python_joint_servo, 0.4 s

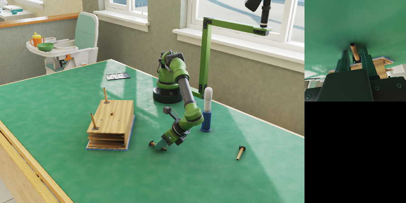R joints -50 69 12 48 -78 114 -79, 375 350 21, 18 -61 -77, 96 29 0, 26. Camera 1105 1139 717, -59 -68 -42, -76 66 0
arm.servo_j([-0.880, 1.209, 0.208, 0.830, -1.361, 1.997, -1.376])
arm.gripper.move(0.026)

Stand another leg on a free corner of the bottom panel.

arm.servo_j([-0.881, 1.212, 0.208, 0.828, -1.360, 1.994, -1.374])
arm.gripper.move(0.000)
